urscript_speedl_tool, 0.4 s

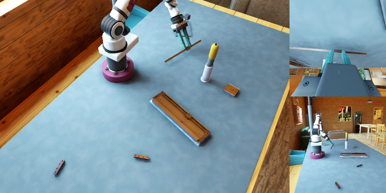R 241 906 1057, 40 78 -48, 79 -3 61, 26. Camera 946, 0 80 61, 100 0 0

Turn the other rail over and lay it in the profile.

speedl(in_tool([-0.009, -0.038, -0.005, 0.02, 0.69, 0.07]), a=5)
rq_move(254)
